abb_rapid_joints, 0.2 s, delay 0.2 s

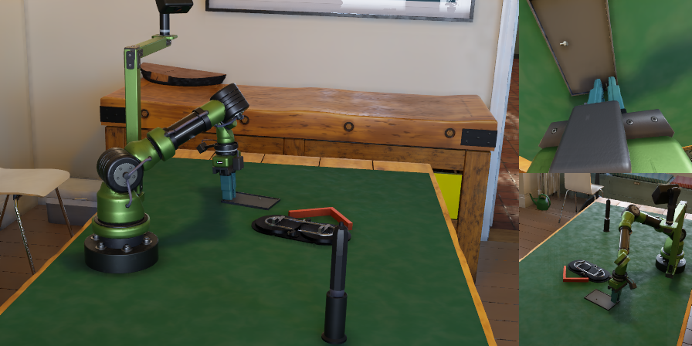R joints -35 63 61 86 -85 82 100, 176 461 781, 8 -2 -100, -27 -96 0, 13. Camera 495 -1532 1449, -11 95 -29, 99 12 3
MoveAbsJ [-34.5,62.7,61.1,85.6,-85.4,81.9,100.0], vmax, fine, tool0;
g_MoveTo 13.0;

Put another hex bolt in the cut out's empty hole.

MoveAbsJ [-46.0,58.4,51.7,85.7,-93.3,87.8,106.5], vmax, fine, tool0;
